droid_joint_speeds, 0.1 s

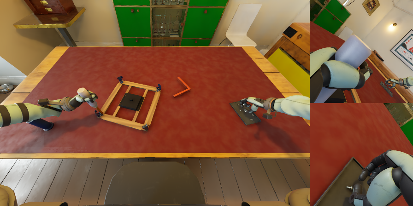R joints 43 99 -69 94 124 -18 -22, 463 -508 27, 0 0 -100, 97 24 0, 2, tips 15 29 90, 15 50 91, 5 37 62. L joints 63 88 -93 99 11 74 106, 422 251 171, -37 -93 3, -93 37 -2, 0, tips 30 -55 86, 17 -30 59, 4 -29 59. Torso joints 194. Base. Head 0 46. Camera 167 -2 541, 55 0 -84, 0 -100 0

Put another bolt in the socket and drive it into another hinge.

[0.00, 0.00, 0.00, -0.01, 0.01, 0.00, -0.01, 0.98, 0.000, 0.000, 0.000, 0.000, 0.000, 0.000, 0.000, 0.000, 0.000, -0.01, -0.01, 0.00, 0.00, 0.00, -0.01, -0.01, 1.00, 0.000, 0.000, 0.000, 0.000, 0.000, 0.000, 0.000, 0.000, 0.000, 0.000, 0.000, 0.000, 0.00, 0.00, 0.00]
